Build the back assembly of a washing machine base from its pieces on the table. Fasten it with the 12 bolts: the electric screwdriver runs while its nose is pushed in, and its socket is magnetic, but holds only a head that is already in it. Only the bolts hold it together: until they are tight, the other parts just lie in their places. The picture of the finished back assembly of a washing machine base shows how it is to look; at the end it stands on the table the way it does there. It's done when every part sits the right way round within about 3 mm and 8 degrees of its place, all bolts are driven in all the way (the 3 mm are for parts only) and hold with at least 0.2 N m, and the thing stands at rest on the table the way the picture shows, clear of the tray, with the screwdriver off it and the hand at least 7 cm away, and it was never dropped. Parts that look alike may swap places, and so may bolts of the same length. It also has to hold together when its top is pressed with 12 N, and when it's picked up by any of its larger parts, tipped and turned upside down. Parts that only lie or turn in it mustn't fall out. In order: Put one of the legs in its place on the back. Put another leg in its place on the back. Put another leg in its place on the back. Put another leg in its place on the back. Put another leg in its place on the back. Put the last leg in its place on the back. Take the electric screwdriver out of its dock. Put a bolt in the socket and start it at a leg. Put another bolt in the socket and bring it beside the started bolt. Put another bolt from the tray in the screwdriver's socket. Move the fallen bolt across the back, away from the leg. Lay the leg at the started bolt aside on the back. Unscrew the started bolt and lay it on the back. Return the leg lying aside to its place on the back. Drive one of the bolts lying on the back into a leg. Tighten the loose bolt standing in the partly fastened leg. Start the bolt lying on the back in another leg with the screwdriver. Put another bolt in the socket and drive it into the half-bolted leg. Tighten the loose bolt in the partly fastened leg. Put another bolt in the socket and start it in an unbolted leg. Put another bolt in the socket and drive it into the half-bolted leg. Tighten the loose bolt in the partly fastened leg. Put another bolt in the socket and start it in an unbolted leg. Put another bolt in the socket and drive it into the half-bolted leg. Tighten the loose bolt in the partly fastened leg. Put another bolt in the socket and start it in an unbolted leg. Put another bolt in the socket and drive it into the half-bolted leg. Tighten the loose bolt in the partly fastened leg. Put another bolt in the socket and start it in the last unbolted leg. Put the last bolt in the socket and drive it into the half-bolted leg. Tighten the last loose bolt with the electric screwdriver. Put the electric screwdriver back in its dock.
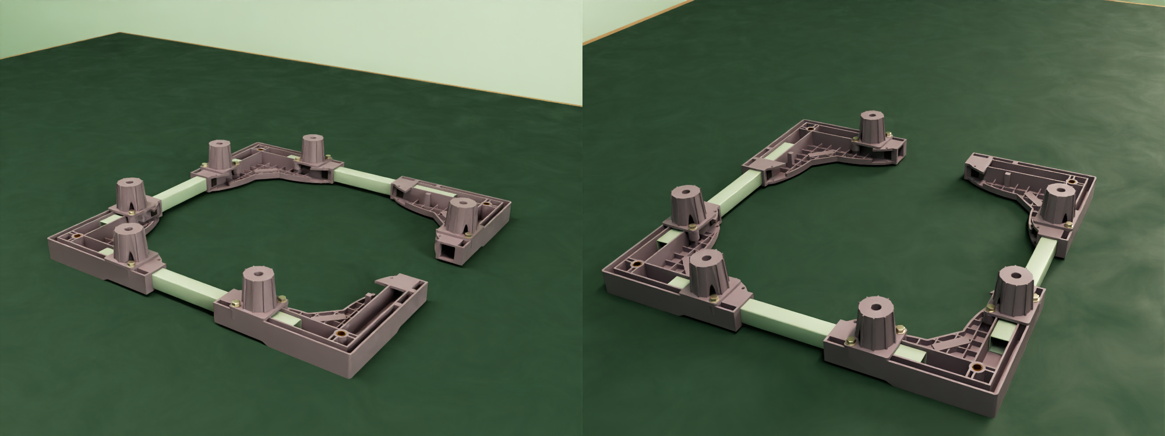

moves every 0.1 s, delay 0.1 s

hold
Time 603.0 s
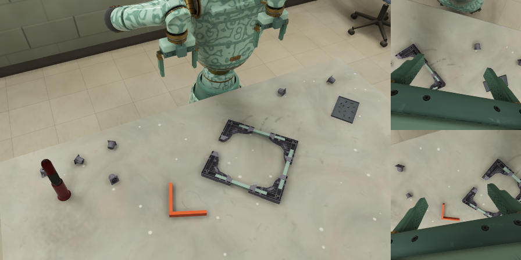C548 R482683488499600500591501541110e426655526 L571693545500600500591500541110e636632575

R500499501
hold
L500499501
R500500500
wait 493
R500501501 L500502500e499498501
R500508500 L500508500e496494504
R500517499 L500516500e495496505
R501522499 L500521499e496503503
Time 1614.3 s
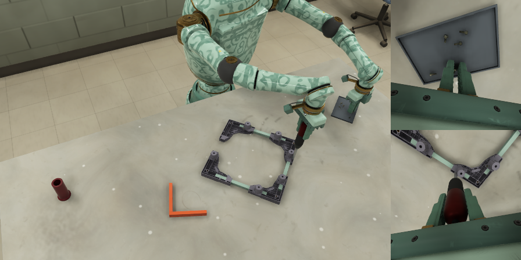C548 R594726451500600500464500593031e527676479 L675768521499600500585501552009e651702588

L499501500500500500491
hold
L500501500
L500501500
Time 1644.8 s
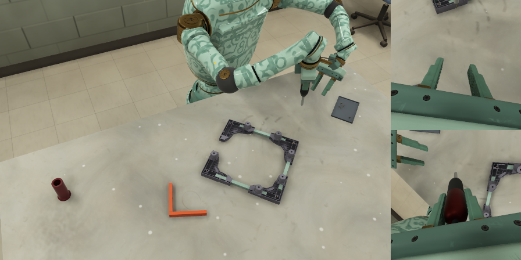C548 R600705492518596523489525404031e526686479 L632745525456575450447523582046e661699624

R490505463491485503500e497490498 L531514488501527474500
R491505463491484503500e497487498 L531513488503528475500
R490505463491484504500 L531513489504529477500
R488504463491485505500 L532513489505530479500
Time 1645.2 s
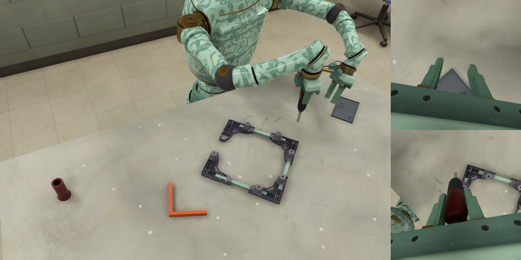C548 R595707476509599513512512401031e525682478 L646751520470590467496533594046e660698610

R489507468493487504500 L532512489507531480500
R491510474494488503500 L531511489508531481500
R494513483496492503500 L529511491508529484500
R497514491497495502500 L526510492508526487500
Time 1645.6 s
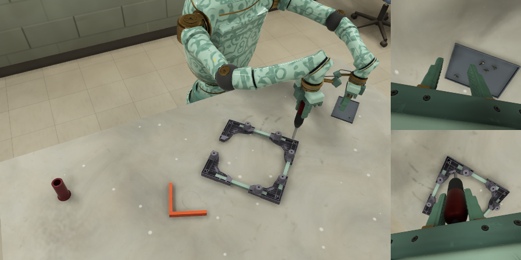C548 R591711461501600503532502405031e525683479 L660756514487598487547518586046e654697593

R499511497 L520507494507520490500
R499506500 L512504496505513493500
R499502501 L506502498502506496500
hold
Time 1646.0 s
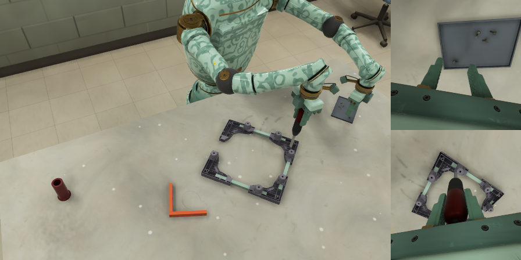C548 R590716458499600500536500407031e526687479 L669760511498600499573502568046e647696581

hold
L499499500500500500500
hold
hold
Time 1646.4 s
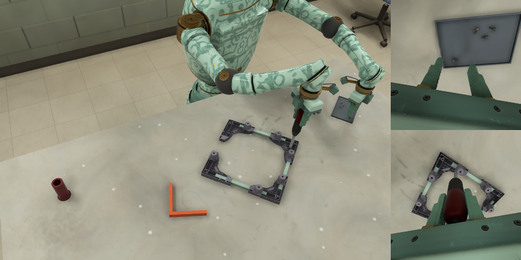C548 R590717458499600500536500407031e526687479 L670760511500600500574500567046e647696580

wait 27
R498500501
R497502501
R497503501
R498503501
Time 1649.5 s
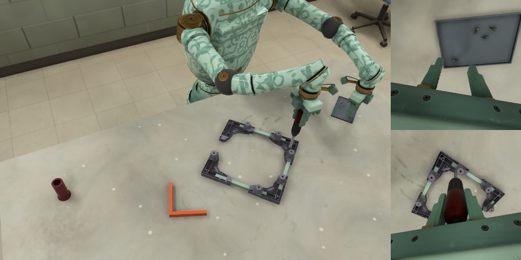C548 R589718458499600500536500407031e525688479 L670760511500600500574500567046e647696580

R498503501
R499504501
R499503501
R500503501
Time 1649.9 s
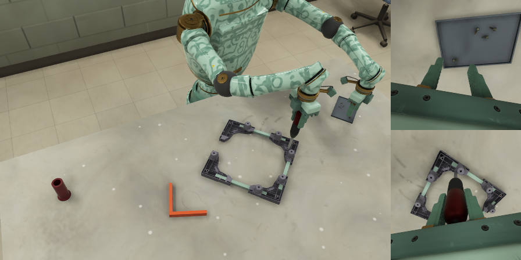C548 R589720458499600500536500407031e524690479 L670760511500600500574500567046e647696580

R500502500
R500502500
R500503500
R500503501
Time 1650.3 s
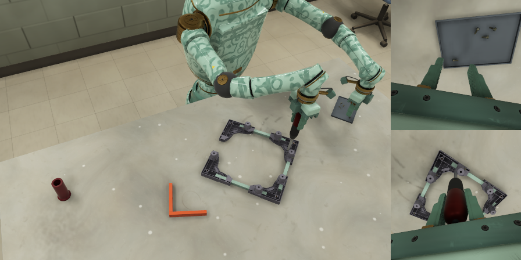C548 R589722458499600500536500407031e524691479 L670760511500600500574500567046e647696580

R499503501
R499503501
hold
hold
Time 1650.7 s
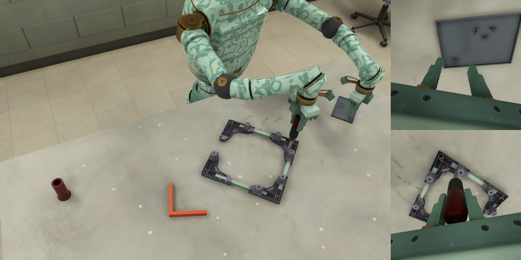C548 R589724458499600500536500407031e524693479 L670760511500600500574500567046e647696580

hold
hold
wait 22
R500497500
hold
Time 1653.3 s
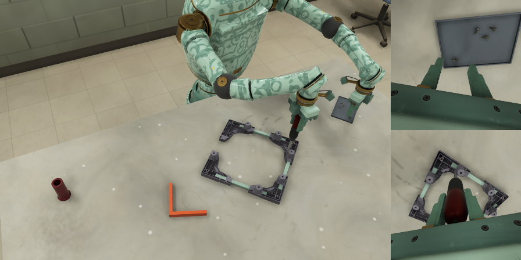C548 R589724458499600500536500407031e524693479 L670760511500600500574500567046e647696580

R500498500
R500499501
R499499502
R498498502
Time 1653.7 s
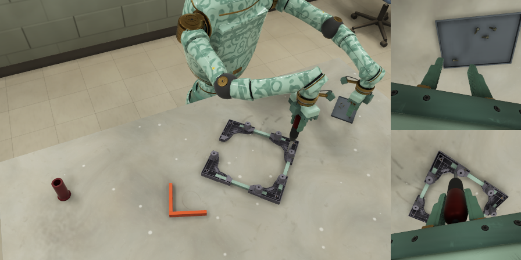C548 R589724458499600500536500407031e525693479 L670760511500600500574500567046e647696580

R498498501
R499498500
R500499500
hold
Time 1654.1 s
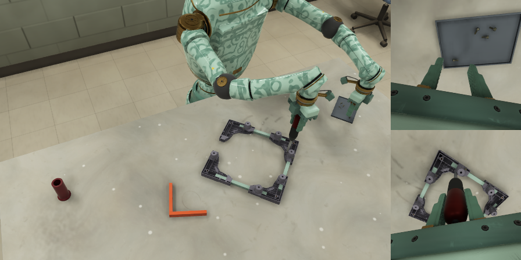C548 R589724458499600500536500407031e524693479 L670760511500600500574500567046e647696580

hold
R500499501
hold
L500499501
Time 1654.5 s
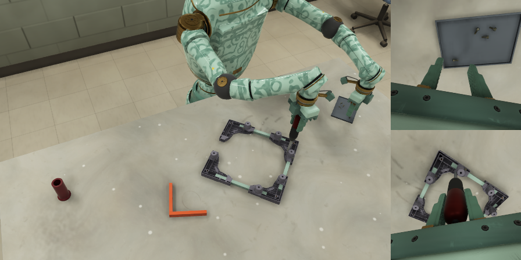C548 R589724458499600500536500407031e524693479 L670760511500600500574500567046e647696580

hold
R499499500
hold
hold
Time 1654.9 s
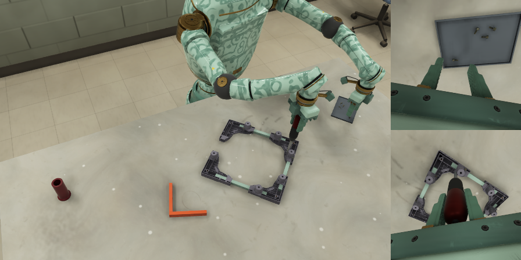C548 R589724458499600500536500407031e524693479 L670760511500600500574500567046e647696580

hold
R500498501
hold
hold
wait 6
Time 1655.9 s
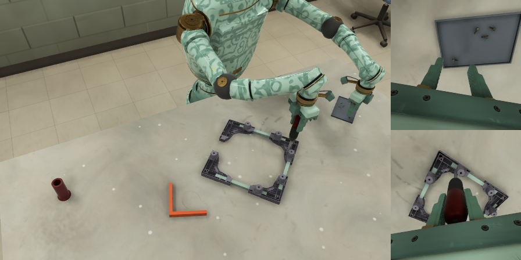C548 R589724458499600500536500407031e524693479 L670760511500600500574500567046e647696580

hold
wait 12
R500498501
R501498502
R502498502
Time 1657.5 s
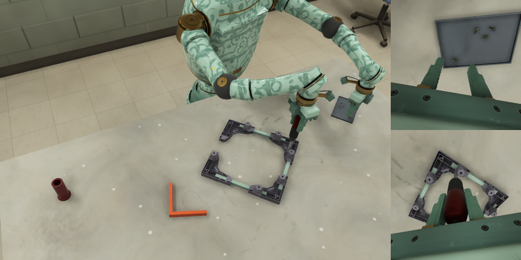C548 R589724458499600500536500407031e524693479 L670760511500600500574500567046e647696580

hold
hold
hold
hold
hold
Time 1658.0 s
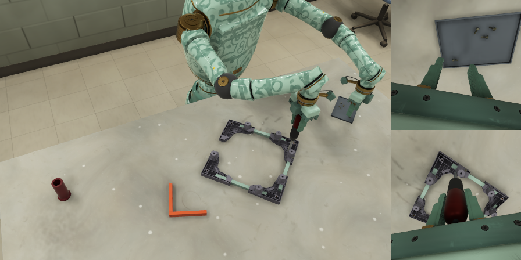C548 R590724459499600500536500407031e525693479 L670760511500600500574500567046e647696580

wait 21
R500499501
hold
R499499501
R498499501
hold
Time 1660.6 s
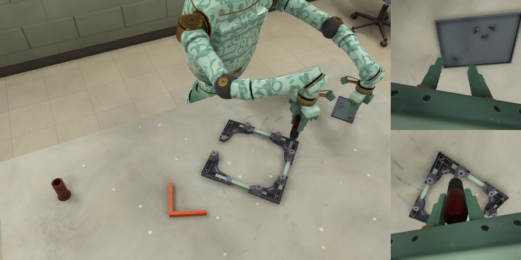C548 R590725459499600500536500407031e525694480 L670760511500600500574500567046e647696580

R500499500
hold
R500499501
R500499501
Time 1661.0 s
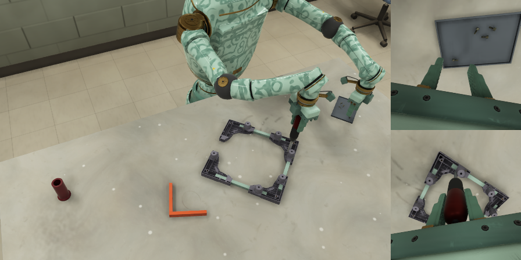C548 R590725458499600500536500407031e525694480 L670760511500600500574500567046e647696580

R499500501
hold
hold
hold
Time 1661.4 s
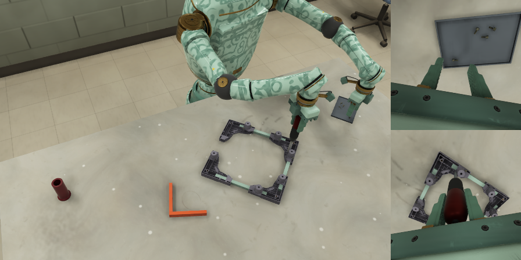C548 R590725459500600500536500407031e525694480 L670760511500600500574500567046e647696580

R499500500
hold
R500499501
hold
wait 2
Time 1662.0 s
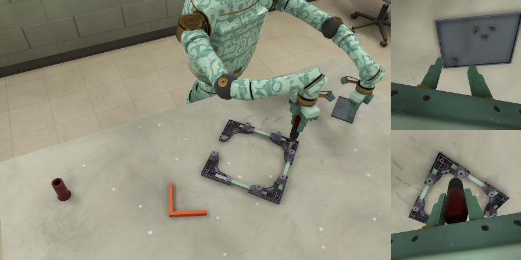C548 R590725459499600500536500407031e525694480 L670760511500600500574500567046e647696580

R499499501
R499499500
hold
hold
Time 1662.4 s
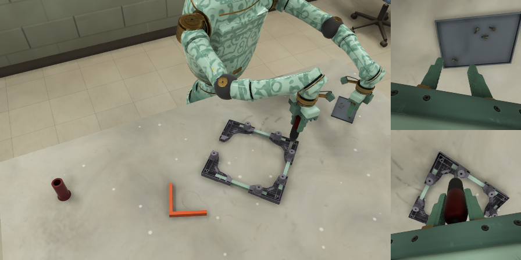C548 R590725459500600500536500407031e525694480 L670760511500600500574501567046e647696580

R500499500
R500499501
hold
hold
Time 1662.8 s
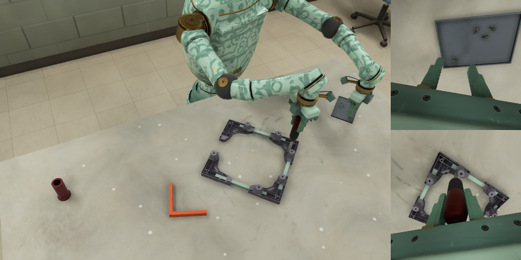C548 R590725459499600500536500407031e525694480 L670760511500600500574500567046e647696580

R499498501
hold
R499499500
hold
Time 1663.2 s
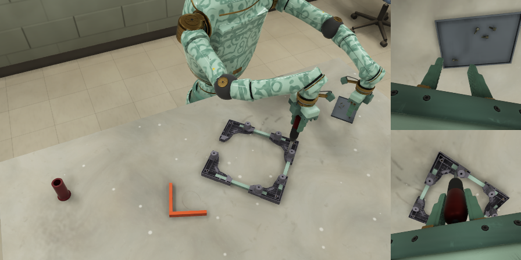C548 R590725459499600500536500407031e525694480 L670760511500600500574500567046e647696580

hold
hold
hold
hold
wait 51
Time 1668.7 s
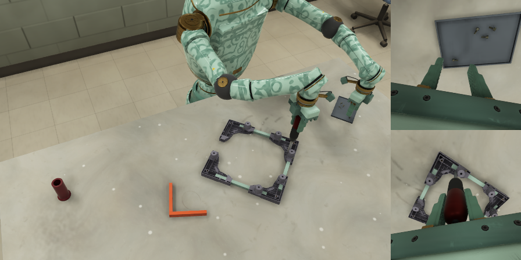C548 R590725459500600500536500407031e525694480 L670760511500600500574500567046e647696580

hold
hold
hold
hold
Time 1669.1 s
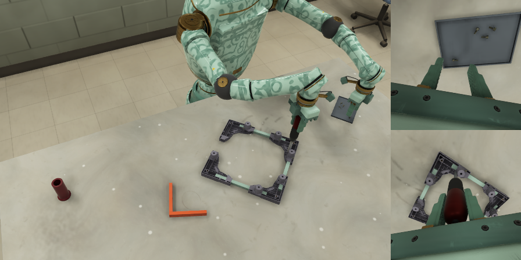C548 R590725459500600500536500407031e525694480 L670760511500600500574500567046e647696580

hold
hold
hold
hold
